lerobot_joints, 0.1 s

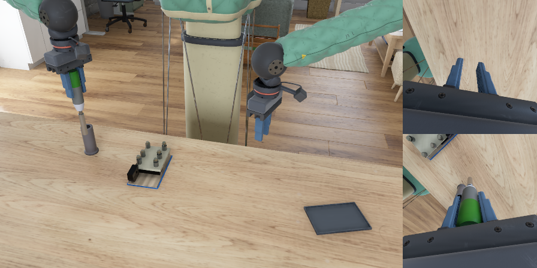R joints 84 54 -101 121 -102 78 -2, 638 -219 276, 0 0 -100, 94 -34 0, 31. L joints 75 62 -103 122 69 -72 -46, 590 294 186, 0 0 -100, 94 -34 0, 26. Torso joints 855. Base. Camera 1413 334 721, -81 -21 -55, -24 97 0
{"right_j1.pos": 83.7, "right_j2.pos": 54.1, "right_j3.pos": -101.1, "right_j4.pos": 120.8, "right_j5.pos": -102.0, "right_j6.pos": 77.8, "right_j7.pos": -1.6, "right_grip.pos": 28, "left_j1.pos": 75.1, "left_j2.pos": 62.1, "left_j3.pos": -102.8, "left_j4.pos": 122.3, "left_j5.pos": 69.0, "left_j6.pos": -72.2, "left_j7.pos": -45.6, "left_grip.pos": 24, "t1.pos": 854.7, "forward.pos": 0.0, "left.pos": 0.0, "turn_left.pos": 0.0}

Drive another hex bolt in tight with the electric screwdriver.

{"right_j1.pos": 83.7, "right_j2.pos": 48.9, "right_j3.pos": -101.5, "right_j4.pos": 121.2, "right_j5.pos": -102.5, "right_j6.pos": 78.0, "right_j7.pos": 4.0, "right_grip.pos": 0, "left_j1.pos": 75.3, "left_j2.pos": 62.0, "left_j3.pos": -103.2, "left_j4.pos": 122.2, "left_j5.pos": 68.9, "left_j6.pos": -72.0, "left_j7.pos": -45.5, "left_grip.pos": 24, "t1.pos": 857.0, "forward.pos": -0.1, "left.pos": 0.0, "turn_left.pos": 0.0}
